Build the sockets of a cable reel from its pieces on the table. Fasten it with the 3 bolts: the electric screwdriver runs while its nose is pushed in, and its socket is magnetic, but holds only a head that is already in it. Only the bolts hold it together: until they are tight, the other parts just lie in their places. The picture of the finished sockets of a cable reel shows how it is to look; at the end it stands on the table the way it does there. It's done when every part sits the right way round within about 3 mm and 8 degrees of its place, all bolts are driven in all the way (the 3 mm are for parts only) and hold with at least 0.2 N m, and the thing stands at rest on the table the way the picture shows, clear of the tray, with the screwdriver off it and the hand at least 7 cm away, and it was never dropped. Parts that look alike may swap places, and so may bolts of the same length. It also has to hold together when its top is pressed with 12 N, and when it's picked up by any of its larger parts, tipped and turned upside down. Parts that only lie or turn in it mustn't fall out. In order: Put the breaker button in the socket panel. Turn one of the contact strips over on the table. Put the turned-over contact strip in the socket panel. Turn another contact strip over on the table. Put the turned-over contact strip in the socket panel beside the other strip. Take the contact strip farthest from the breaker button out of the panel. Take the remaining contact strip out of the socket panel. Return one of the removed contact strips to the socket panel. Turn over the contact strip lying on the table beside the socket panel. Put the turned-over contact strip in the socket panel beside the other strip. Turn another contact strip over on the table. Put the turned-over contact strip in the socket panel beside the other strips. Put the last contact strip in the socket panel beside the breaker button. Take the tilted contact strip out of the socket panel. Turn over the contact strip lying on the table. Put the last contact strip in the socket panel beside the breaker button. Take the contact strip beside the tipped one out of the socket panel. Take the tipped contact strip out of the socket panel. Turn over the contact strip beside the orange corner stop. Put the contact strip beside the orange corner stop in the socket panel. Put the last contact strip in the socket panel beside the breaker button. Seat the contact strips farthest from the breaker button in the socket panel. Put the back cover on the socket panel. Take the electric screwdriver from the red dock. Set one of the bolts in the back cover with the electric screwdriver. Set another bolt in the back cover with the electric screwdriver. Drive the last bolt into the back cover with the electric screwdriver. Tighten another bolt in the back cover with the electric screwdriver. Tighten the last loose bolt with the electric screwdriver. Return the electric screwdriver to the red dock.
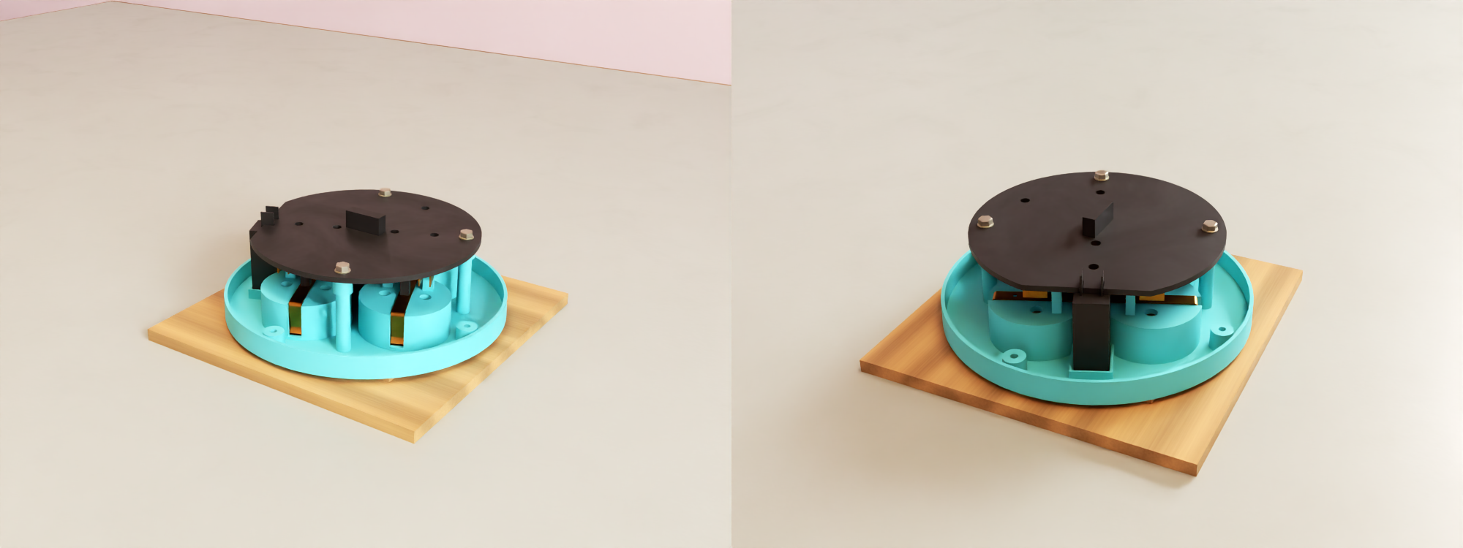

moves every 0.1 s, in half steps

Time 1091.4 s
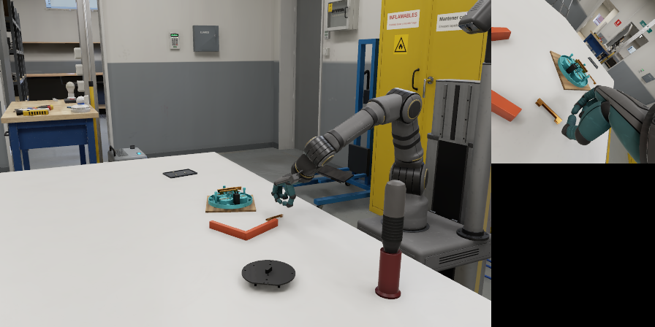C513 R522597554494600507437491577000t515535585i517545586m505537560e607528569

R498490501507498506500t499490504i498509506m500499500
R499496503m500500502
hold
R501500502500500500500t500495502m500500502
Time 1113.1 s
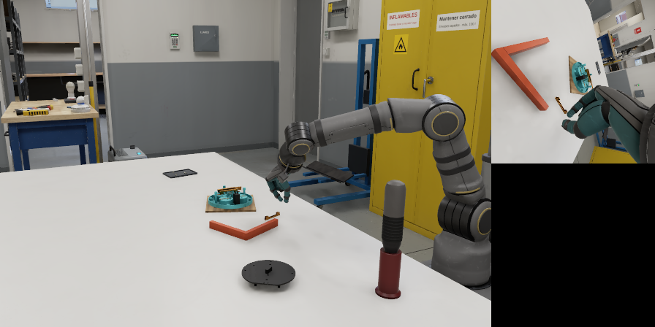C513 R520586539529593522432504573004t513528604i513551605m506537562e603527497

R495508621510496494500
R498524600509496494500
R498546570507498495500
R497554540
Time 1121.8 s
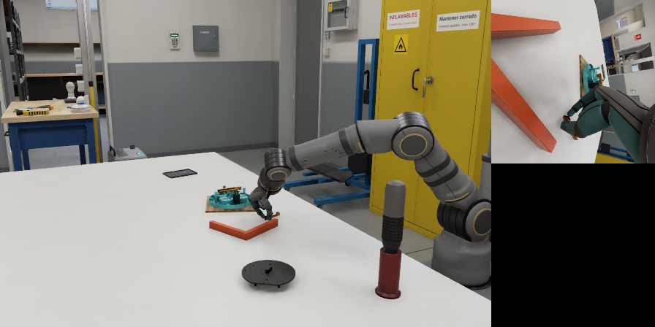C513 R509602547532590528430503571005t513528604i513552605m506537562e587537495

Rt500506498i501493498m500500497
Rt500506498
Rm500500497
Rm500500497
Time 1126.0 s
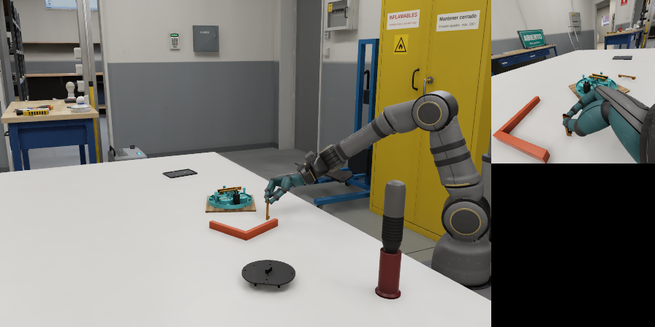C513 R512592550449562440426504567000t513533603i514546604m506537555e609526517

R520502522514500486500i500498499
R519502520517500482500t500502500i500497499
R518506518518500482500
R517510515518500482500
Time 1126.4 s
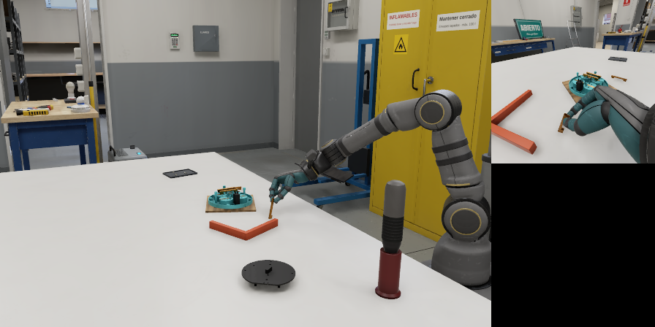C513 R516593554455571445426505567000t513533603i514545604m506537555e610525516

R514516514517500482500t500503499
R514518514517500482500
R512520513518500482500
R511522511518500482500
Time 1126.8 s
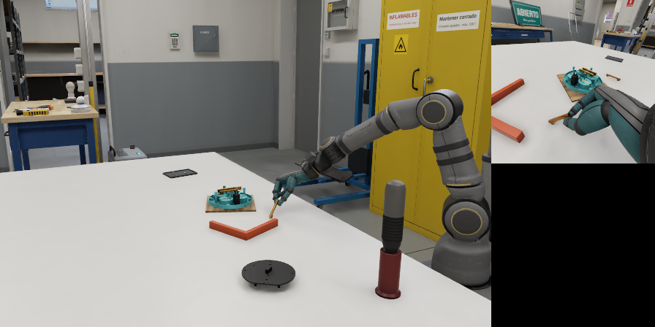C513 R519596556462580453427505568000t513535603i514544604m506537555e611525515

R507522508518500482500
R506522509518500482500t501502500
R504522505518502486500
R502522504517506493500
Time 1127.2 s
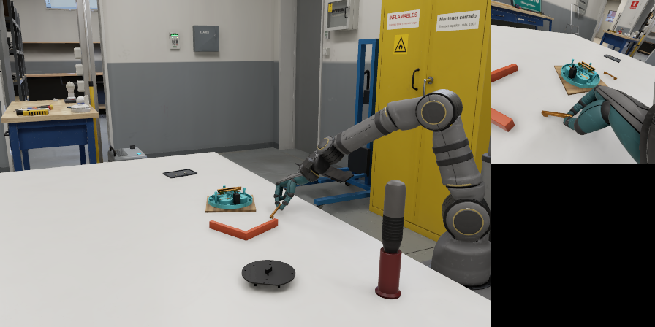C513 R520600558471588462427505569000t513535603i514544604m506537555e610525514

R502518499513506499500i500498500
R502512499
R500506500t500501500i500499500
Rt500499500i500500499
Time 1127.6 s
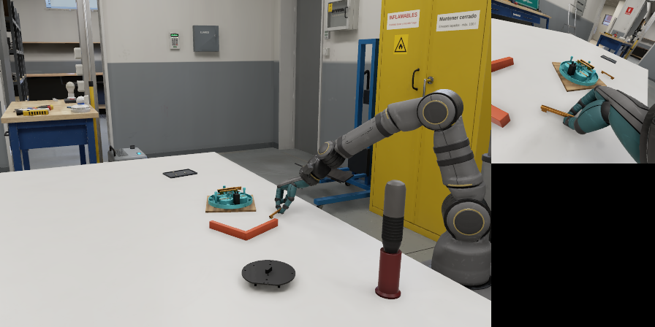C513 R521603558470590468429502571000t513535603i514544604m506537555e610525514

Ri500501500
Rt500498500i500502500
Rt500497500i500503500
Rt500496500i499504500
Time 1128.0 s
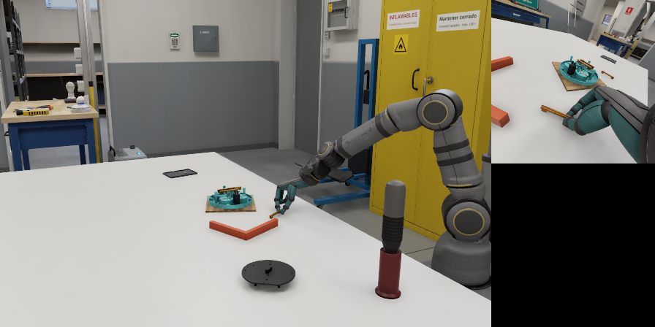C513 R521603558470590468429502571000t513533603i514546604m506537555e610525514

Rt500495500i499504500m500500502
Rt500495501i499504501m500500504
Rt500496501i500504501
Rt500497501i500503501m499501503
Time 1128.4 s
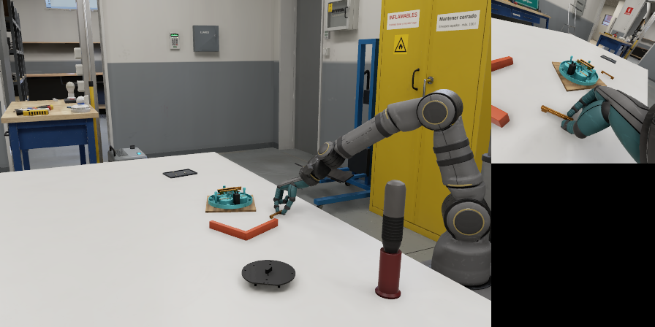C513 R521603559470590468429502571003t513528604i513551605m506537558e610525514

Rt500497501m500500502
Rt499497500m500500502
Ri499501500
Rm500500501
Rt499498500
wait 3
Rt500501500i500499500m500500502
Rt501505499i501495499m499500500
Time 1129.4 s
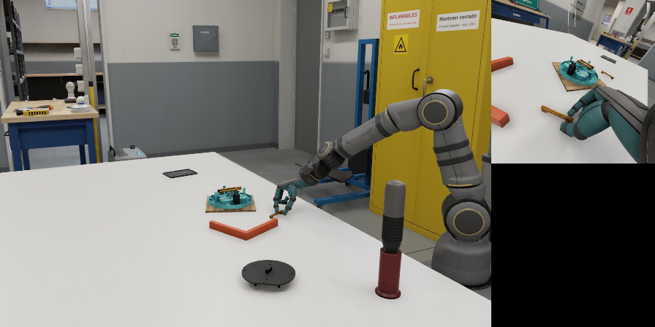C513 R521603558470590468429502571007t513525604i513552605m506537562e610525514

Rt501506499m500500497
Ri501495499m500500497
Rt499497501i499505501m500500502
Rm500500502
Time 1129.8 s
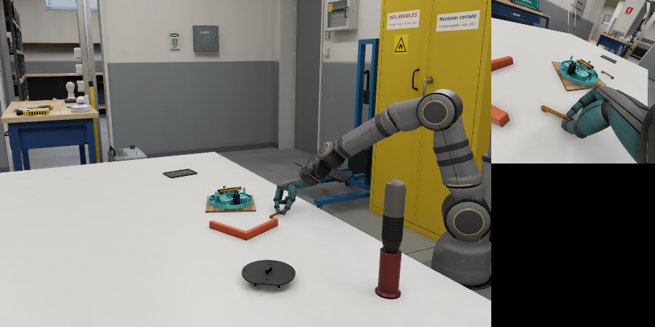C513 R521603559470590468429502571003t513528604i513550605m505537561e610525514

Rm500500502
Rt499497501m500500501
Rt500497501
Ri500502501m500500501
Rt500497500
Rt499497500
Ri499502500
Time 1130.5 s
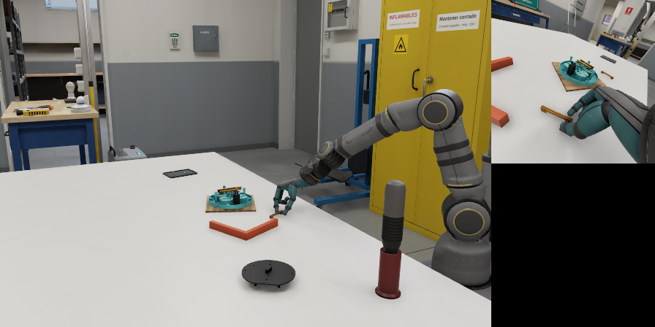C513 R521603559470590468429502571009t513524605i513553606m505537562e610525514

Rt500501500
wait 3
Rt500501500
hold
Rt500506500i500496500
hold
R499502498t500507500i501495500
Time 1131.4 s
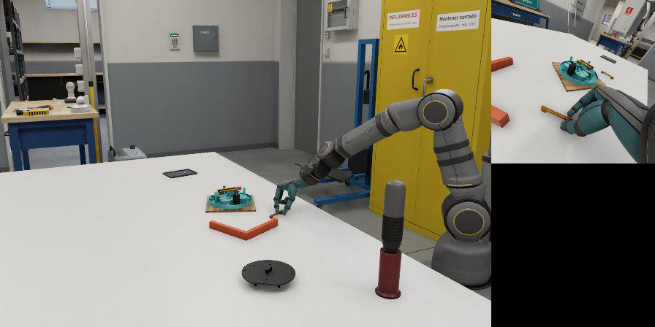C513 R521602559470590468429502571004t513528605i513551606m505537562e610525514

Rt500507500i501494500
Rt500507499i501495500
Rt500508499i501494500
Rt499506498i500497499
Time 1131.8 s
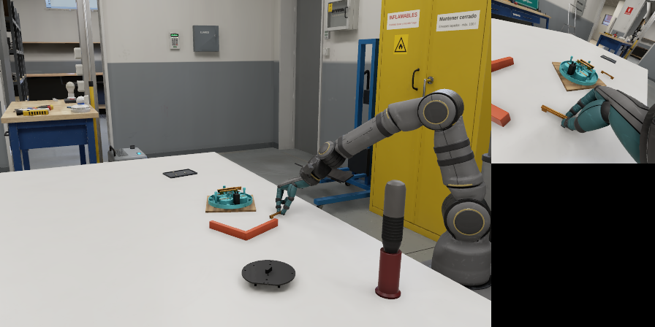C513 R521602558470590468429502571000t514531606i514547606m505537562e610525514

Rt500509497i501493497m500500498
Rt500510497i501492497m500500497
Rt500510497
Rm500500497
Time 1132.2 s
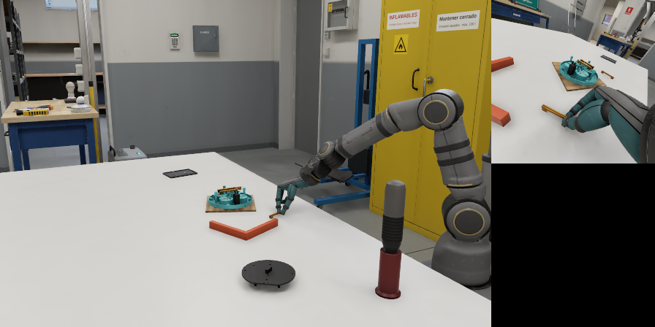C513 R521603558470590468429502571000t514532605i514546606m505537559e610525514

hold
Rm500500497
hold
Rm500500497
hold
R498496501
R498480501
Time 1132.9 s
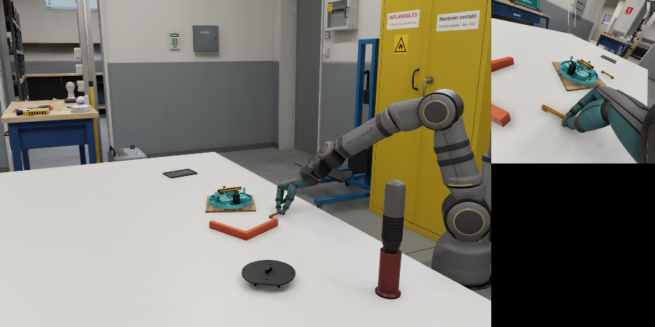C513 R521602558470590468429502571000t513532605i514546606m505537555e610525514

R497458499503500501500
R497434497
R497420497
R498414501
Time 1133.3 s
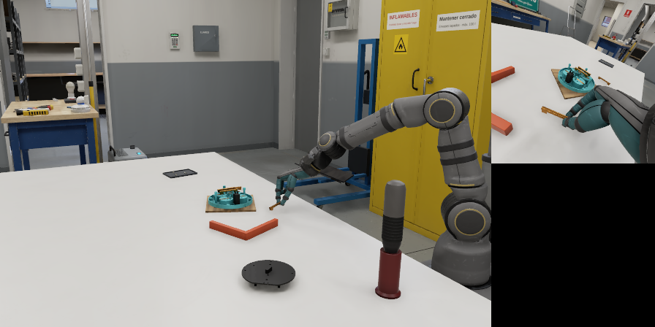C513 R521594558470590469429501571000t513533605i514546606m505537555e614524512

R501422502
R501440502
R498462501
Rt501508497
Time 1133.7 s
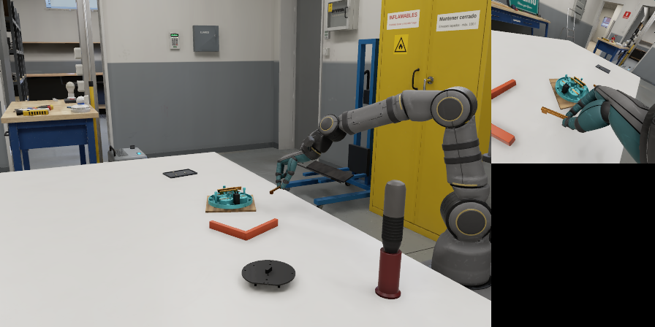C513 R521583558470590469429501571000t513533605i514546606m505537555e617523511

hold
hold
hold
hold
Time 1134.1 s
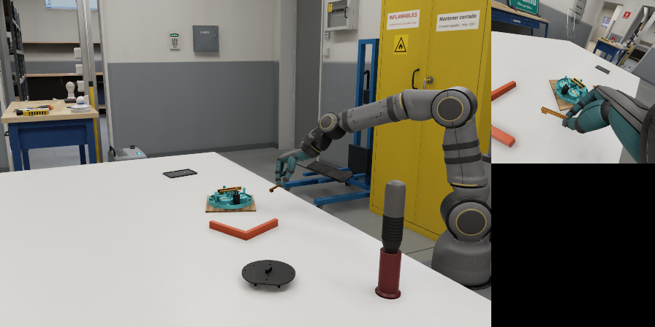C513 R521582558470590469429501571000t513533605i514546606m505537555e617523511

hold
hold
hold
hold
hold
hold
hold
Rt501508498
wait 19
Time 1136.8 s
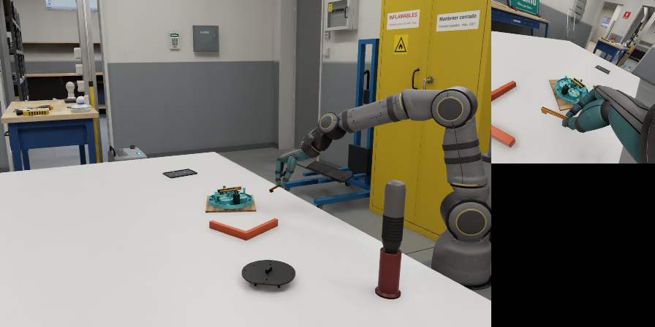C513 R521582558470590469429501571000t513533605i514546606m505537555e617523511

Rt502508498
hold
hold
Rt501508497
